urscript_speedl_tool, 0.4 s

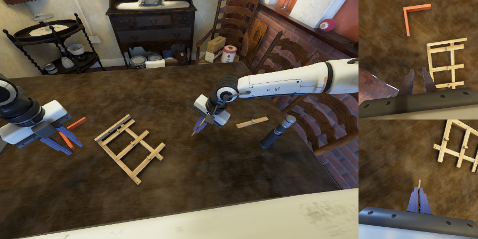R 82 513 338, -24 97 9, -79 -25 57, 4. L -370 431 209, 0 100 0, 63 0 77, 28. Base. Head -7 53. Camera 597, 0 79 61, 100 0 0

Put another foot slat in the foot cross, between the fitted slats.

speedl(in_tool([0.075, 0.108, -0.059, -0.40, 0.26, 1.07]), a=5) # right
rq_move(255) # right
speedl(in_tool([0.000, 0.000, 0.000, 0.00, 0.00, 0.00]), a=5) # left
rq_move(200) # left
set_base([0.000, 0.000, 0.000])
set_head([0.00, 0.00])
